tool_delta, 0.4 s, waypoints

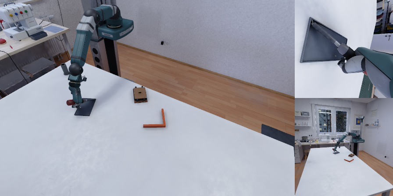R -459 747 654, -59 79 -16, 56 26 -79, 0, tips 35 65 102, 20 40 64, 5 40 64. Base. Camera 780, 1 71 70, 100 -2 0

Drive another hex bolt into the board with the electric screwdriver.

R499517492499495488500t500501500i501509494m500505495 B500500500
